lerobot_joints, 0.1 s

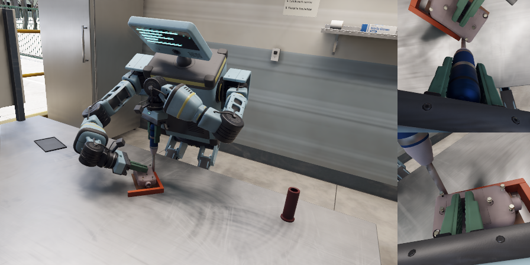R joints 92 14 -69 57 -52 89 -96, 499 10 52, -59 71 -37, 77 64 1, 7. L joints 108 12 -66 104 81 -114 -123, 444 19 165, 1 2 -100, -50 -87 -2, 33. Torso joints 349. Base. Camera 1410 498 603, -90 -28 -35, -33 94 10
{"right_j1.pos": 92.3, "right_j2.pos": 14.3, "right_j3.pos": -68.9, "right_j4.pos": 56.6, "right_j5.pos": -52.2, "right_j6.pos": 89.5, "right_j7.pos": -95.6, "right_grip.pos": 6, "left_j1.pos": 107.8, "left_j2.pos": 12.4, "left_j3.pos": -65.9, "left_j4.pos": 103.9, "left_j5.pos": 81.2, "left_j6.pos": -114.3, "left_j7.pos": -122.9, "left_grip.pos": 30, "t1.pos": 348.9, "forward.pos": 0.0, "left.pos": 0.0, "turn_left.pos": 0.0}

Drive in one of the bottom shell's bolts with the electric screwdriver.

{"right_j1.pos": 92.2, "right_j2.pos": 14.5, "right_j3.pos": -69.0, "right_j4.pos": 57.3, "right_j5.pos": -52.4, "right_j6.pos": 88.9, "right_j7.pos": -95.1, "right_grip.pos": 0, "left_j1.pos": 107.9, "left_j2.pos": 12.9, "left_j3.pos": -65.9, "left_j4.pos": 104.3, "left_j5.pos": 81.6, "left_j6.pos": -113.0, "left_j7.pos": -123.0, "left_grip.pos": 0, "t1.pos": 347.1, "forward.pos": 0.0, "left.pos": 0.2, "turn_left.pos": 0.0}
